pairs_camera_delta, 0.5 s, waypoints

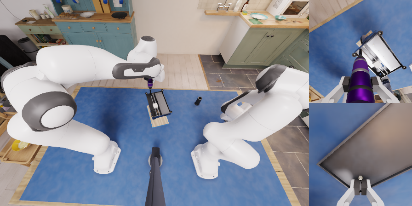R 659 162 955, 0 55 83, 97 22 -14, 3. L -31 -162 767, 0 54 84, 89 39 -24, 37. Camera 901, 0 -55 -83

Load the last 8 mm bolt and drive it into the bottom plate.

R: position x=-1 y=-6 z=-9 grip=+3 | L: position x=+0 y=-7 z=-10 rotation rx=-0.5 ry=+0.7 rz=-0.5 grip=-37
